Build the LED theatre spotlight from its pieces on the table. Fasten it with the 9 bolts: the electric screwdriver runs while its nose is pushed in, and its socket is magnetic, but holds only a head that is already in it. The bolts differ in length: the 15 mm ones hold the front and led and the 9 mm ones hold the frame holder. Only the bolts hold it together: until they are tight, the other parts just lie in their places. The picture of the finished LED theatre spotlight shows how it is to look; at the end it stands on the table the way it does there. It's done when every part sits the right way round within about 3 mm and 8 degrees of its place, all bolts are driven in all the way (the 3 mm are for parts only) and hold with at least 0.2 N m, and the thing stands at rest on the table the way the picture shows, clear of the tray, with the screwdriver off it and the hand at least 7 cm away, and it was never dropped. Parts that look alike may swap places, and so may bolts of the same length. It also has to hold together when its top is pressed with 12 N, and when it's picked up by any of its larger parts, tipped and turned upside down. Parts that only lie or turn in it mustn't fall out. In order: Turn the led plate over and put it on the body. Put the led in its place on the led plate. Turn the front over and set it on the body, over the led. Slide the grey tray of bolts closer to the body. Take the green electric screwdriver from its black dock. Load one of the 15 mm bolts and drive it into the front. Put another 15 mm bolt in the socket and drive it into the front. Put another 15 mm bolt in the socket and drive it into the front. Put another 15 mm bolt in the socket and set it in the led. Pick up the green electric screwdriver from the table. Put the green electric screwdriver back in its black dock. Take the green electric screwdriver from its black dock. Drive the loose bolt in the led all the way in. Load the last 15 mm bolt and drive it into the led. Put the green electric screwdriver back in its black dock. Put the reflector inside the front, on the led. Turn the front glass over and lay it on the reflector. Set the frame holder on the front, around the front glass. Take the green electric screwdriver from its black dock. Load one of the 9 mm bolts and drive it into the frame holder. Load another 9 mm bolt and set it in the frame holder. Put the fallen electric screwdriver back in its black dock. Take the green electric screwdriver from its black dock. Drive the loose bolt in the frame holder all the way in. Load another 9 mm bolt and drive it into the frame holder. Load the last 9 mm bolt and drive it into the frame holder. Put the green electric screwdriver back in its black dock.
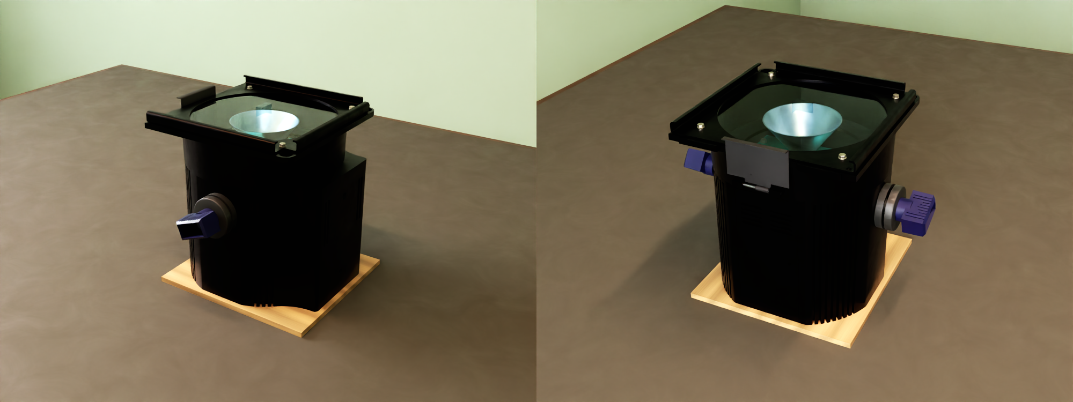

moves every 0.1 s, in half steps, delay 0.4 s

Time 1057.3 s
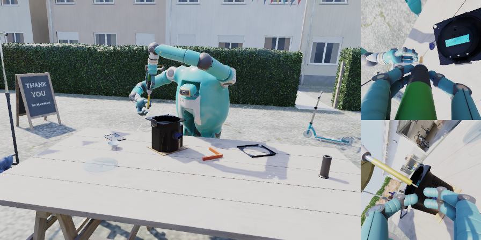C515 R447590654551522417441579485010t500486629i512513631m488513631e419571778 L453550642487597522537525411026t500522644i512479646m488478646e532508610

R484490516512502501500 L503488500e505488503
R459474542529504503500e472394527 L505476496
R440464558546506508500 L524474480496500499500
R432468562556510510500 L552490461493500495500
R431464561560512512500 L570496444489500495500
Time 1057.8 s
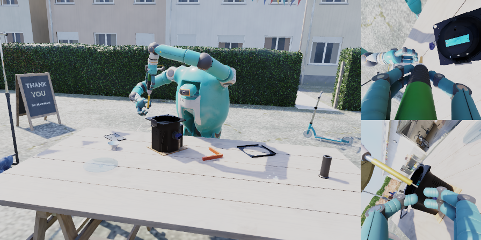C515 R447590655551523417441579486010t500486629i512513631m488513631e419571778 L453550642487597522537525411026t500522644i512479646m488478646e532508610

R432464560561516513500 L575502438487500494500e563490469
R432466560561520513500 L575504438489500492500
R429466560560520515500 L575502438489500492500
R430468559558522518500 L574504439489500492500e566496478
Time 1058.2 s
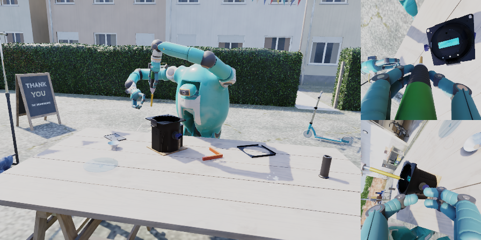C515 R433584667544554428436575517010t500486629i512513631m488513631e414543783 L461546636488598518538521410026t500522644i512479646m488478646e536506607

R431468557558524521500 L572504443490500493500
R430470559557526523500 L555516460492500494500
R430472559553526525500 L528534481
R440478551546520522500 L508546496
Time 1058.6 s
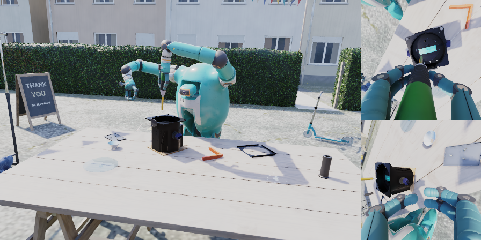C515 R418577681528585454435551556010t500486629i512513631m488513631e415525782 L477547622493599509539511408026t500522644i512479646m488478646e551505601

R460484536533514516500 L500550500
R479492520519508511500 L500546500e502516494
L502536501
L502522501
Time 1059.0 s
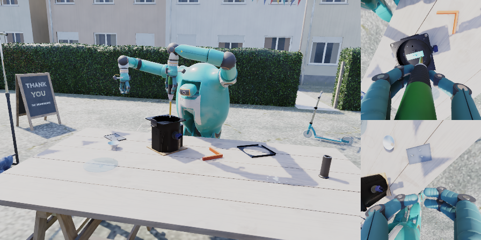C515 R402571695506599488443513581010t500486629i512513631m488513631e412523776 L487553614496600504539505408026t500522644i512479646m488478646e561506597

hold
hold
hold
hold
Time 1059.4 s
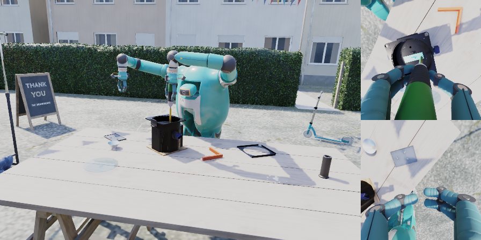C515 R398569699499600500447500585010t500486629i512513631m488513631e411523772 L487563614496600504539505408026t500522644i512479646m488478646e562510595

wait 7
L500498500
hold
hold
hold
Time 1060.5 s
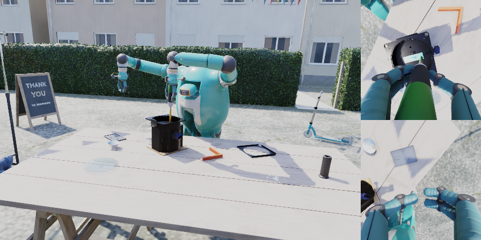C515 R398569699499600500447500585010t500486629i512513631m488513631e411523772 L487563614496600504539505408026t500522644i512479646m488478646e562511595

Li500514495
hold
hold
hold
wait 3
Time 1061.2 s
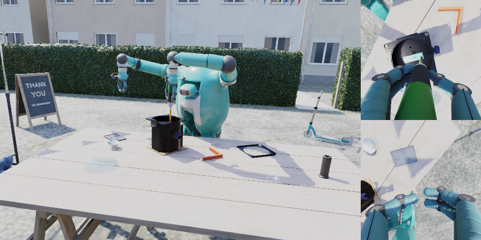C515 R398569699499600500447500585010t500486629i512513631m488513631e411523772 L487563614496600504539505408026t500522644i512479646m488478646e562511595

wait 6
L500500500
L501506498
L502510497
L502506497
L501504498
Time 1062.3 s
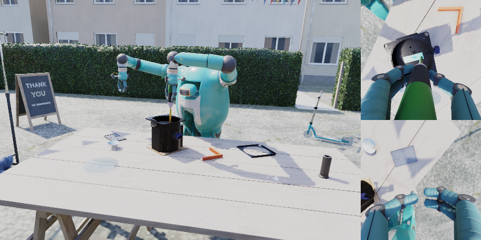C515 R398569699499600500447500585010t500486629i512513631m488513631e411523772 L487563614496600504539505408026t500522644i512479646m488478646e562511595

L500504500
L499504502
L500504503
L500504503
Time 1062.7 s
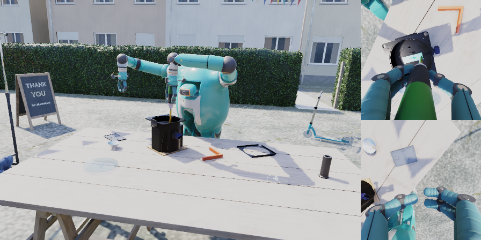C515 R398569699499600500447500585010t500486629i512513631m488513631e411523772 L487565614496600504539505408026t500522644i512479646m488478646e562512595

hold
L500504500
hold
hold
